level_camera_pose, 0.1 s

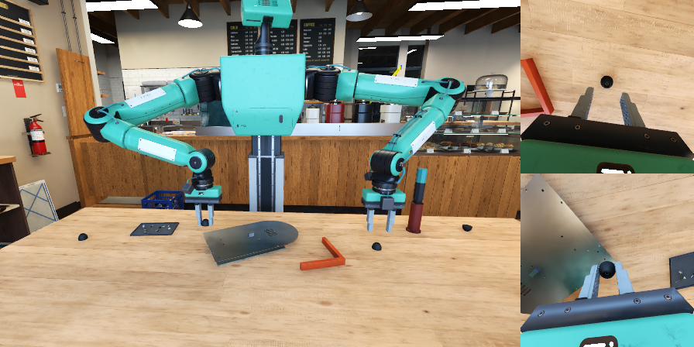R -186 358 774, 0 100 0, -100 0 9, 27. L 369 358 719, 0 100 1, 99 0 -11, 46. Base. Camera 431, 0 24 97, 100 1 0
R453589443500600500400500509027 L592590430500600501599500489046 B500500500

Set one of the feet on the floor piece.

R455593443501600499400501509015 L592589430501600501599500489046
